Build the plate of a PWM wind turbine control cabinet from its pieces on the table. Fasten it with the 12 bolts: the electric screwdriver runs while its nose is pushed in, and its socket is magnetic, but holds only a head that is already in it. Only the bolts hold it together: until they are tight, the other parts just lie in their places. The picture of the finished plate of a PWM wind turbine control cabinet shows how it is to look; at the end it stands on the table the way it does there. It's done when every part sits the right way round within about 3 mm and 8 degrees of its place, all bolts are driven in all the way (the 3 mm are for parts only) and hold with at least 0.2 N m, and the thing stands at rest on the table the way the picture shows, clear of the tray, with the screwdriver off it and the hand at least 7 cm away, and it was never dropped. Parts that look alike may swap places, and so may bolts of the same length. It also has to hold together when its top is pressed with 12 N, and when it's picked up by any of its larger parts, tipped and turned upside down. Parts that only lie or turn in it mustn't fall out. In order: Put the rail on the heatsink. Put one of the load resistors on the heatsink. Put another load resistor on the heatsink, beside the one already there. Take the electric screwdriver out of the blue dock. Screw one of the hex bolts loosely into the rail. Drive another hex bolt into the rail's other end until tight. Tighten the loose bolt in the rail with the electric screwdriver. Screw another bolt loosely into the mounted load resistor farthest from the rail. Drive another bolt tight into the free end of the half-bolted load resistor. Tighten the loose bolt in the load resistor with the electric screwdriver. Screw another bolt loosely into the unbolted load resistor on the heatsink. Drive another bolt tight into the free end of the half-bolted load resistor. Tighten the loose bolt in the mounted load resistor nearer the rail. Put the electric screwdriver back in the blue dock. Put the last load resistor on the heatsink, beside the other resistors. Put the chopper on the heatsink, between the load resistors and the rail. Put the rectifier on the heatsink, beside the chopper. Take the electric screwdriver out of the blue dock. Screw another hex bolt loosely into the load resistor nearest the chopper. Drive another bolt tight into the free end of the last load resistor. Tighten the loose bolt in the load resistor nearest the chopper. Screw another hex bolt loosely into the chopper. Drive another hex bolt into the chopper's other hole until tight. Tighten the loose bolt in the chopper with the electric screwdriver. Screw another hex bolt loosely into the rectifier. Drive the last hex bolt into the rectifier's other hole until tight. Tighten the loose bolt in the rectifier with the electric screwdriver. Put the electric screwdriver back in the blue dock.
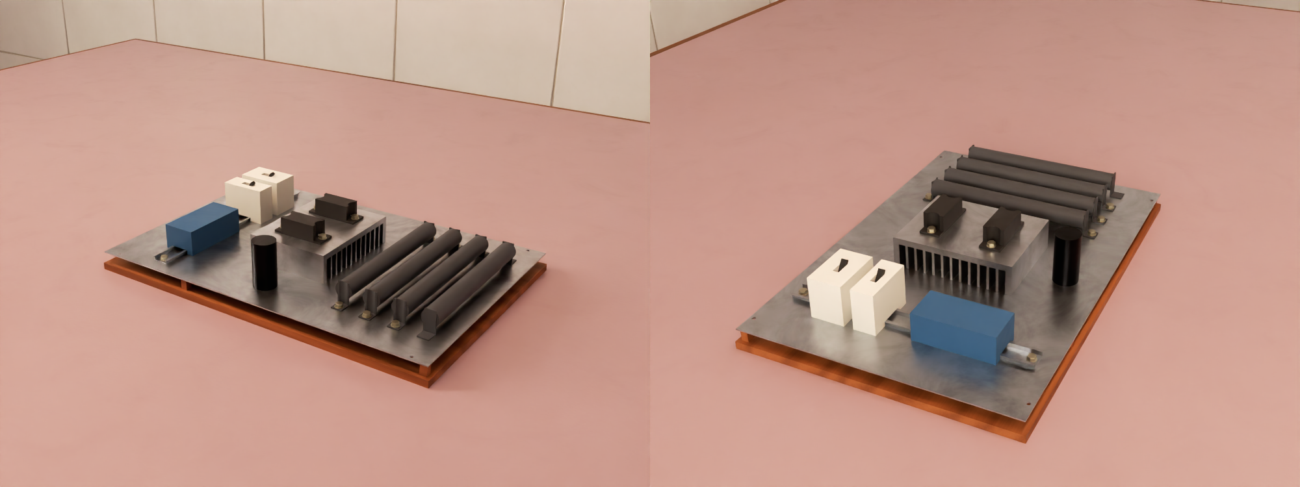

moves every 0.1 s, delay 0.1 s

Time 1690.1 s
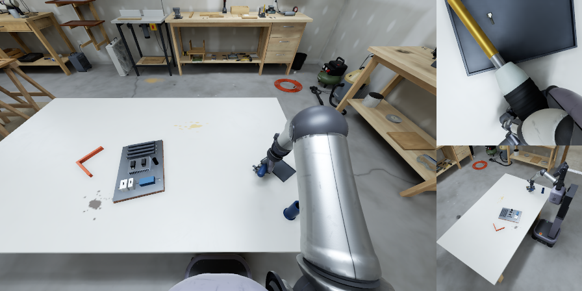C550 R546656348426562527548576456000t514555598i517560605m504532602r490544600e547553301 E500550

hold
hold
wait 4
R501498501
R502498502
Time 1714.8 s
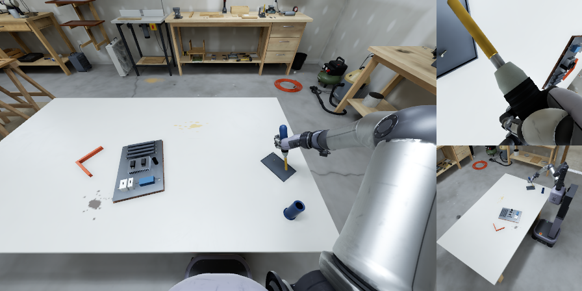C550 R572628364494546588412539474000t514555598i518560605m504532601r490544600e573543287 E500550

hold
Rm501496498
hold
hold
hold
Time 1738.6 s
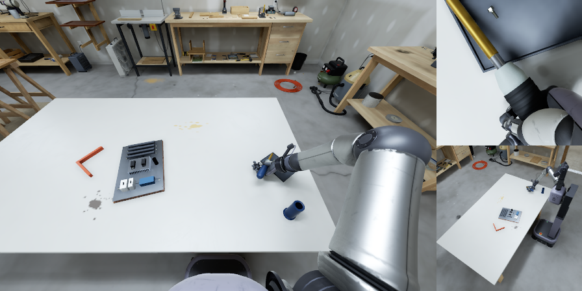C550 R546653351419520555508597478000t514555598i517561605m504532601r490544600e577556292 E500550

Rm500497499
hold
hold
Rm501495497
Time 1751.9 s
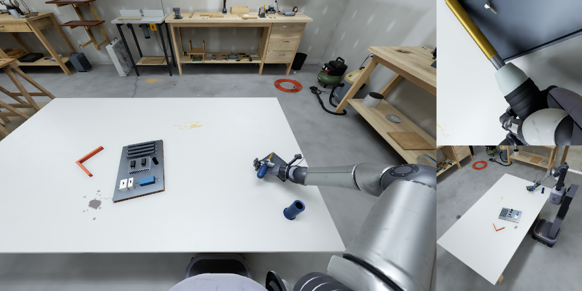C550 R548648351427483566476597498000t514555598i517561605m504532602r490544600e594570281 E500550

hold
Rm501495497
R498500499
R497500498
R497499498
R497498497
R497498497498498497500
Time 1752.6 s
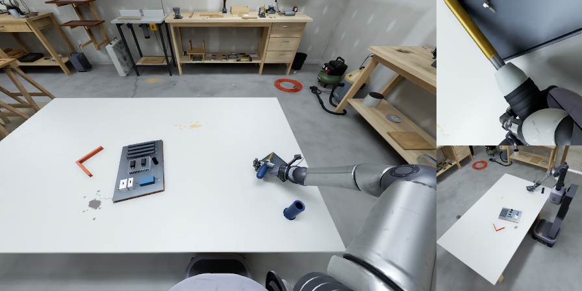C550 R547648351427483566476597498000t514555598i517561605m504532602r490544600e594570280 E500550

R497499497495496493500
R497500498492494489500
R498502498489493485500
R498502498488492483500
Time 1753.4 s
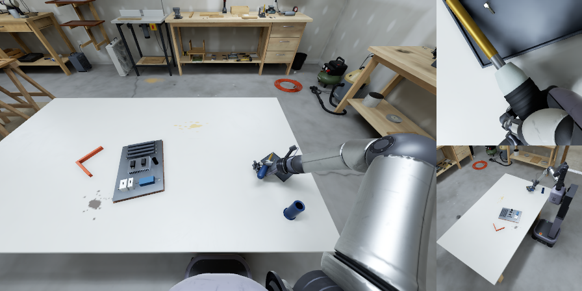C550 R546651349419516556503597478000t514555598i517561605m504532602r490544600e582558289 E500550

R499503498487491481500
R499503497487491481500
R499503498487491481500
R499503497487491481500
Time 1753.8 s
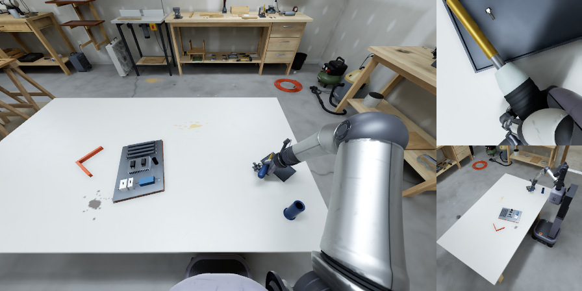C550 R546653349419539544525590466000t514555598i517561605m504532602r490544600e567552295 E500550

R500503497488492482500
R500502497490493485500
R500501498492495488500
R499501500
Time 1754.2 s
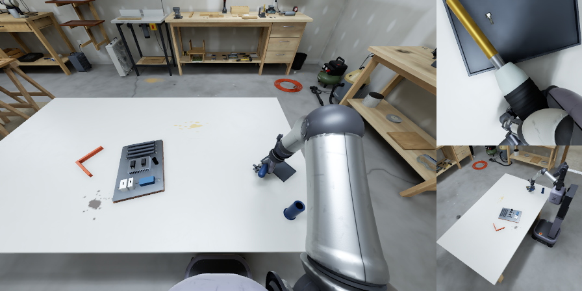C550 R546655348425558531544579458000t514555598i517561605m504532602r490544600e552551299 E500550

R499502501
R501502502499499498500
R502500502
R502499502
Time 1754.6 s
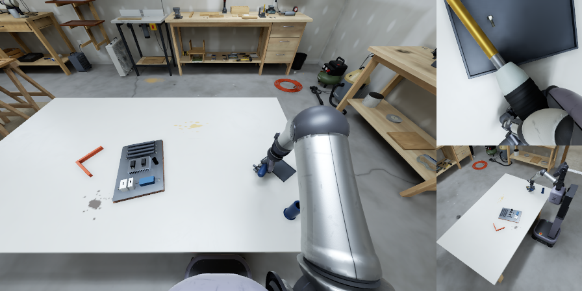C550 R547656348427562528548576456000t514555598i517561605m504532602r490544600e547552301 E500550

hold
hold
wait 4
R499499500
R497499499
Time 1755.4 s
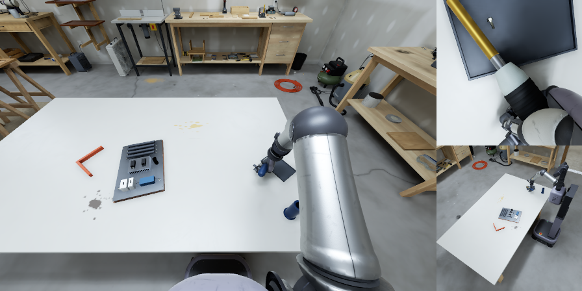C550 R547656349427563528549575456000t514555598i517561605m504532602r490544600e547553301 E500550

R496499499503501502500
R496499499507503507500
R498498500509505509500
R501498501507504508500
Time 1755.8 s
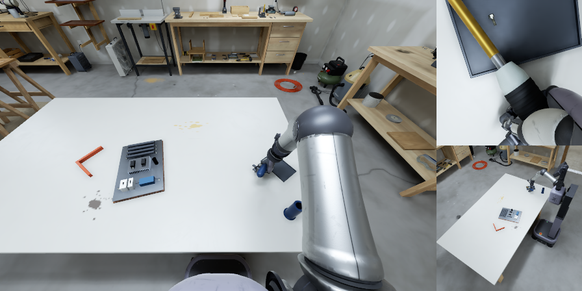C550 R546656348426559532545579458000t514555598i517561605m504532602r490544600e548552300 E500550

R502497502504502504500
hold
R501498501
hold
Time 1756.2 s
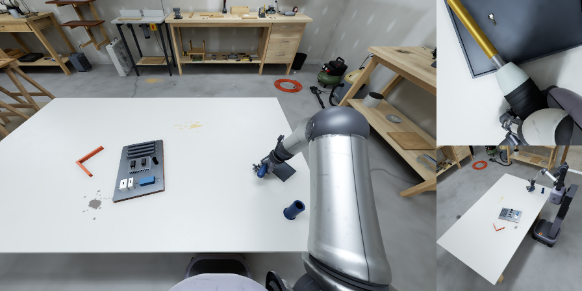C550 R546655349424553537539583461000t514555598i517561605m504532602r490544600e554552300 E500550

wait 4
R499499500
R497499499
R497499499502501503500
R497498499507503508500
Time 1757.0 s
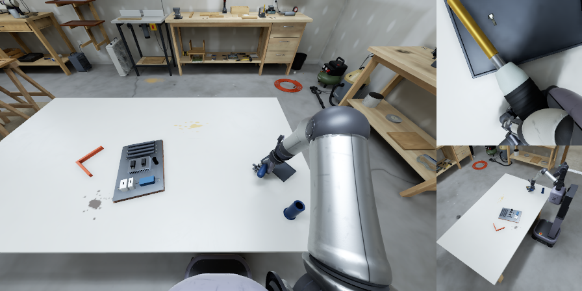C550 R546655349424553537539583461000t514555598i517561605m504532602r490544600e554551299 E500550

R499497500508504510500
R501497501
R502497502
hold
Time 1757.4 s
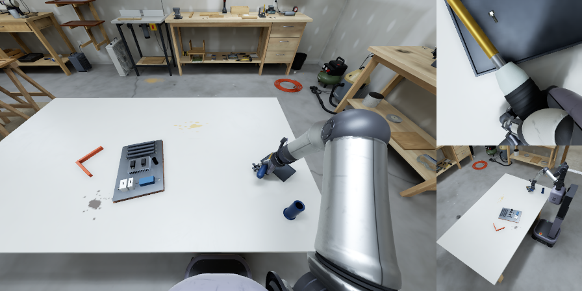C550 R546655349421543543530589466000t514555598i517561605m504532602r490544600e561552298 E500550

hold
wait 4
R500499500
R499499499
R497499498501500501500
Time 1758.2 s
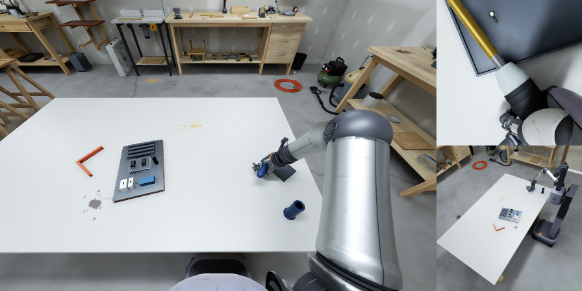C550 R546655350421542544529589466000t514555598i517561605m504532602r490544600e562552297 E500550

R497498499504502505500
R498497500507504509500
R500496501507504509500
R503497501
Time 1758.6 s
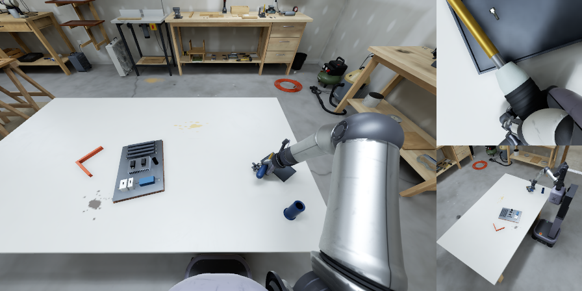C550 R546654350420535548523593470000t514555598i517561605m504532602r490544600e566552296 E500550

hold
hold
Rm501495496
hold
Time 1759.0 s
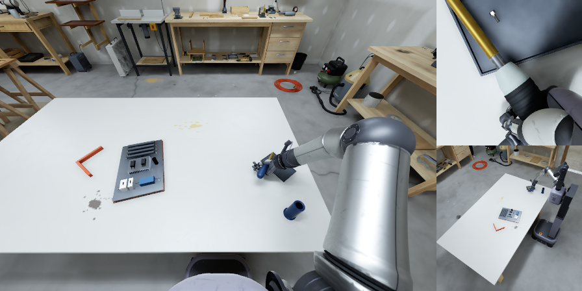C550 R546654350419531550519594472000t514555598i517561605m504532602r490544600e571554294 E500550

Rm501495497
Rm500496498
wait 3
R499497499
R499496498
R498494497
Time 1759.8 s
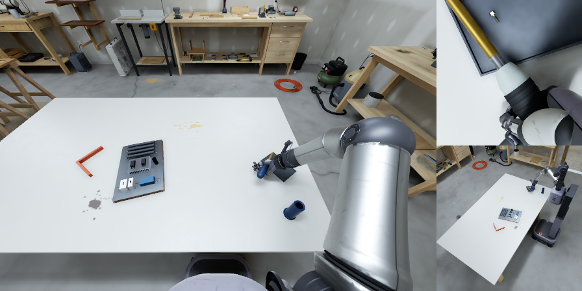C550 R546654350419531550519594472000t514555598i517561605m504532601r490544600e571554294 E500550

R498490495
R498483493
R498481493
R498483494e502486492
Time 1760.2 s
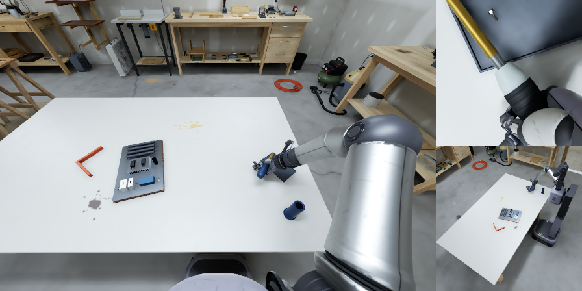C550 R546651349419531550519594472000t514555598i517561605m504532601r490544600e571551293 E500550

R498487496
R499491498499501500500
R499491499498503500500
R499487499496506500500
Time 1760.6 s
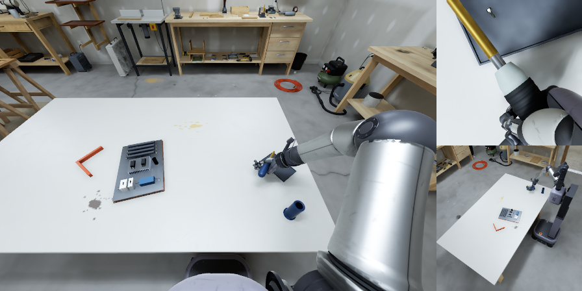C550 R546647348419531550519594472000t514555598i517561605m504532601r490544600e571548291 E500550

R501483500494510502500
R503481501492515503500
R506482503490518505500
R509485504489520506500
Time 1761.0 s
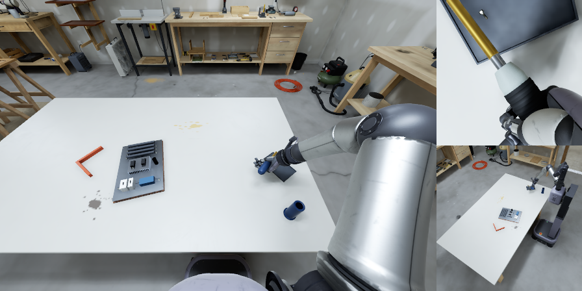C550 R546643348424532556514593465000t514555598i517561605m504532601r490544600e569544290 E500550

R510487505489522507500
R510489506489522507500
R510490506489522508500
R511491506488522508500
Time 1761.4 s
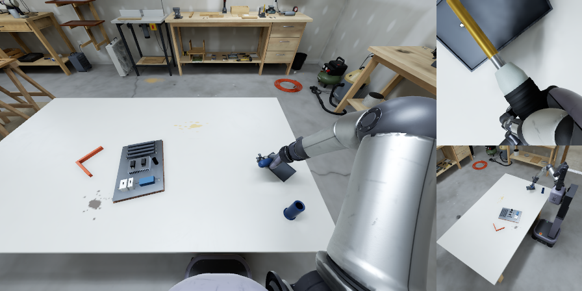C550 R550639350436534568497588453000t514555598i517561605m504532601r490544600e566541289 E500550

R511491505488522508500
R511490506488522507500m501496498
R510490506489522508500
R510489507490522509500
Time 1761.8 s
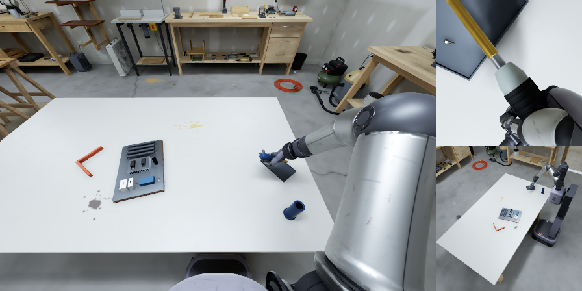C550 R554637353450539578477580445000t514555598i517561605m504532601r490544600e564539289 E500550

R510490507492522510500m500497498
R510490507494522511500
R511491507495522512500
R511491506496522513500m501496498
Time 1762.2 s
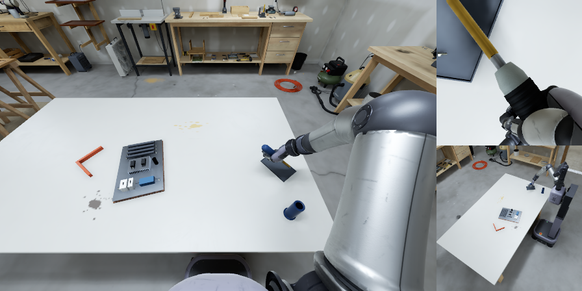C550 R558634355466542584455571446000t514555598i517561605m504532601r490544600e563539289 E500550

R511491506496522513500e515500494
R510491507496522513500
R510491507496522513500
R510492507496522513500
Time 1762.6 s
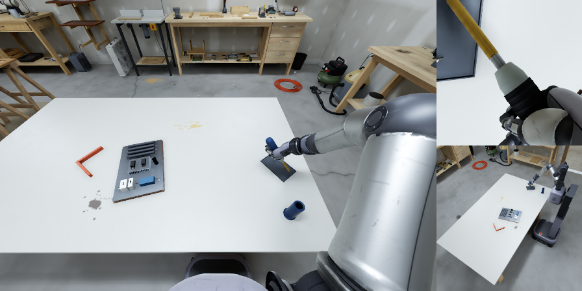C550 R562632358481542589434561457000t514555598i517561605m504532601r490544600e567539287 E500550

R509491507496522513500m500497498
R509491507497522513500
R509491506497520512500
R508492505497516510500m501496498
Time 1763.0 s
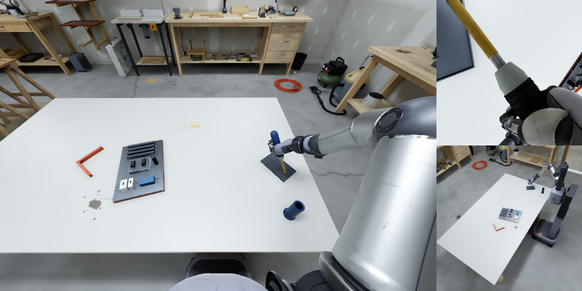C550 R566630361496544590417549473000t514555598i517561605m504532601r490544600e570539286 E500550

R506494503498512508500
hold
R501498500
R499499500499502501500
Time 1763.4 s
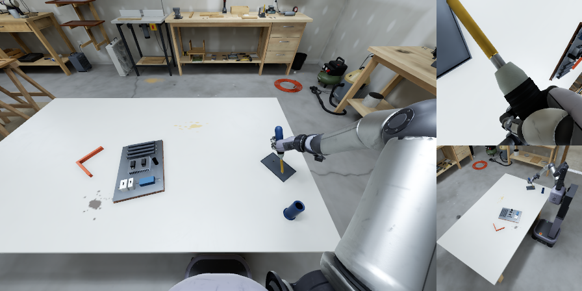C550 R569628362506546589409540485000t514555598i517561605m504532602r490544600e572539285 E500550

R499499499
Rm500497499
R499498499500500500500
Rm501496498
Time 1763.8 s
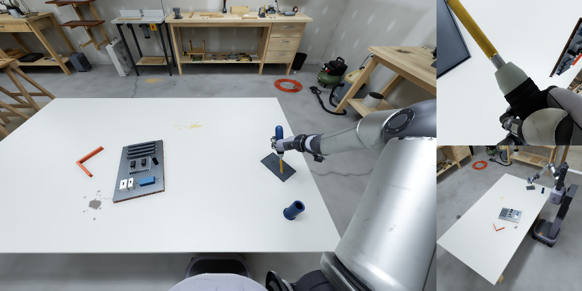C550 R569628362507546588409539487000t514555598i517561605m504532602r490544600e572539285 E500550

Rm501495496
Rm501494496
Rm501496497
Rm500497499
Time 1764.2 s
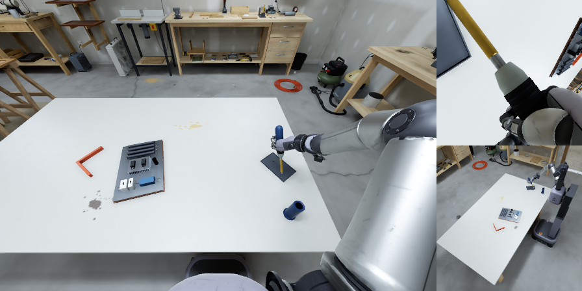C550 R569628363507546589409539487000t514555598i517561605m504532601r490544600e572539285 E500550

hold
hold
Rm501495497
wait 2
Rm501496498 B500501500
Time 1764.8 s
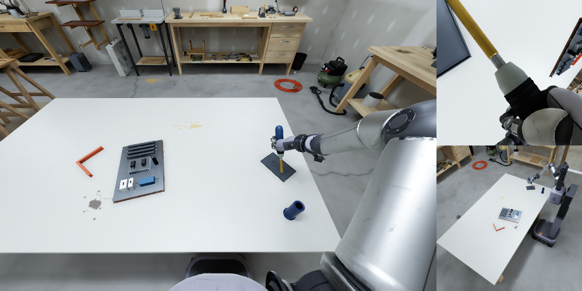C550 R569628363507546588409539487000t514555598i517561605m504532602r490544600e572539285 E500550

B500506500
B500515500
B500524500
B500533500
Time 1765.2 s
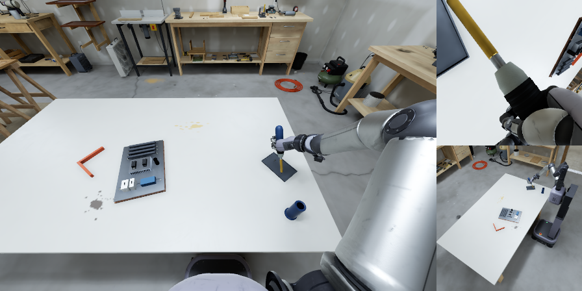C550 R568628363507546588409538487000t514555598i517561605m504532602r490544600e570539285 E500550

B500541500
B500548500
B500553500
B500559499
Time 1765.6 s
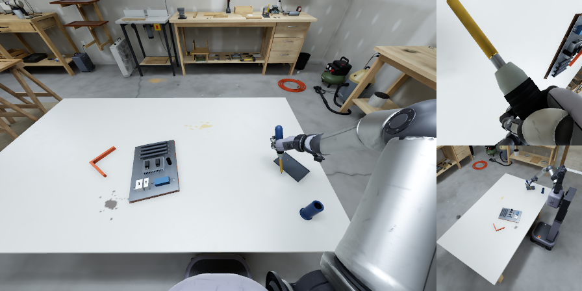C550 R568628363507546589409539487000t514555598i517561605m504532602r490544600e571539285 E500550

B500563499
B501567500
B501569500
B500570500
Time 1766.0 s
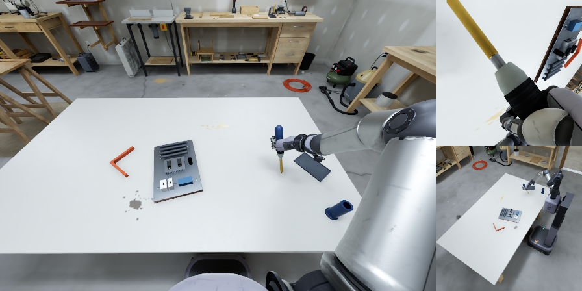C550 R569628363507546589409539487000t514555598i517561605m504532602r490544600e571539285 E500550

B500569500
B500568500
B500566499
B500563499
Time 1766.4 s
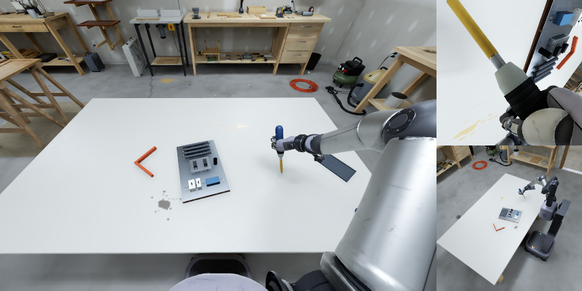C550 R569628363507546589409539487000t514555598i517561605m504532602r490544600e572539285 E500550

B500558500
B500552500
B500546500
Rt501513492 B500538500
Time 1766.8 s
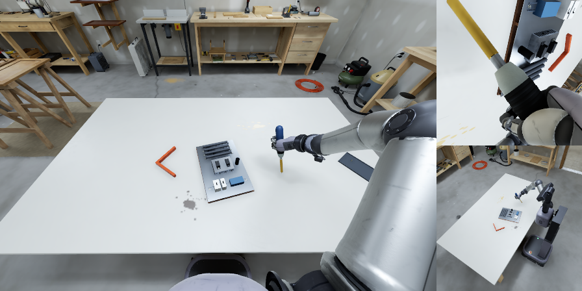C550 R569628363507546588409539487000t514555598i517561605m504532602r490544600e573539285 E500550

Rm501496497 B500530500
B500522500
Rt502513492 B500514500
hold
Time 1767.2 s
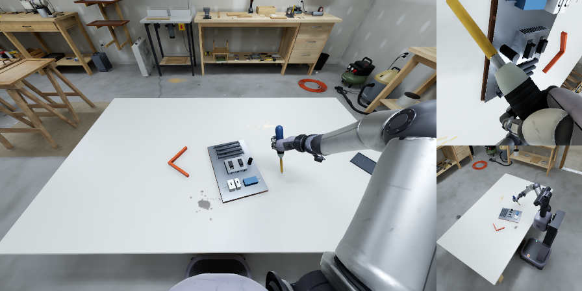C550 R569628363507546588409539487000t513555598i517561605m504532601r490544600e573539285 E500550

hold
hold
Rm500497499
hold
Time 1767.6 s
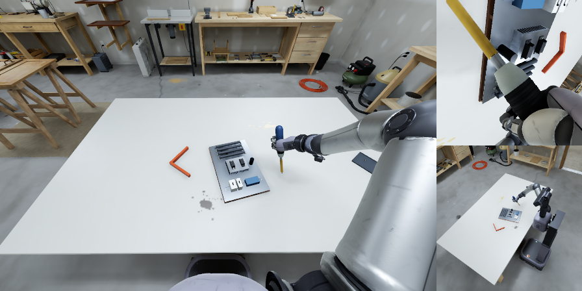C550 R569628363507546588409539487000t513555598i517561605m504532601r490544600e571539285 E500550

hold
Rm501495497
hold
hold
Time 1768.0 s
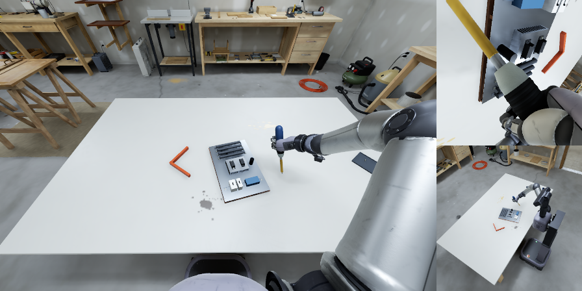C550 R569628363507546589409539487000t514555598i517561605m504533602r490544600e572539285 E500550

hold
Rm501496498
hold
hold
hold
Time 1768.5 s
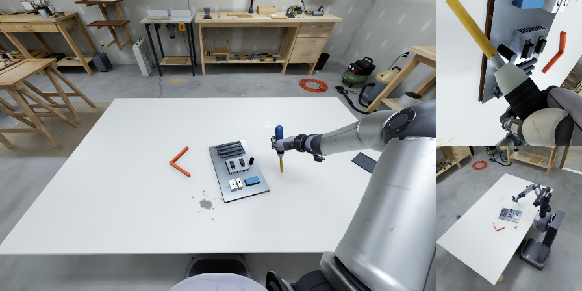C550 R569628363507546588409539487000t514555598i517561605m504532602r490544600e572539285 E500550

hold
R499498498
R498498496
R496497488500498500500
R492496479501496501500
R488494465502494502500
R484493454502492502500
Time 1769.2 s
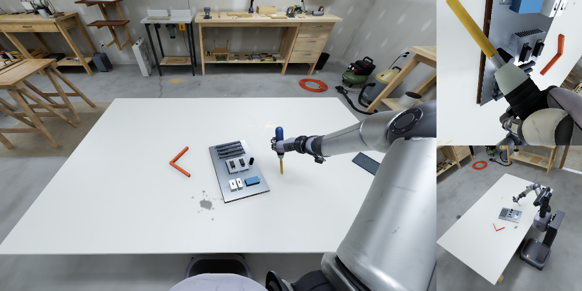C550 R568628360505546589409539485000t514555598i517561605m504532602r490544600e573538283 E500550

R480493446502490503500
R475493445502488503500
R467491453503488503500e509487476
R458489464503488503500
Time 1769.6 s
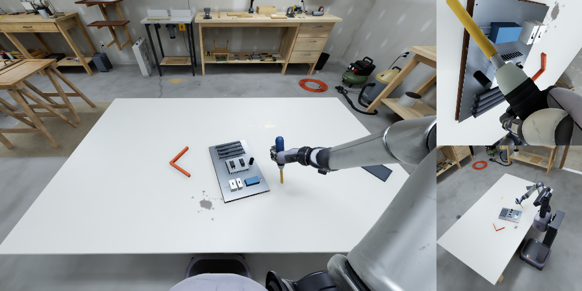C550 R562626345495543590410537478000t514555598i517561605m504532602r490544600e576532275 E500550

R449486478503488503500
R443485491502488503500
R443485506502488503500
R447485518502488503500
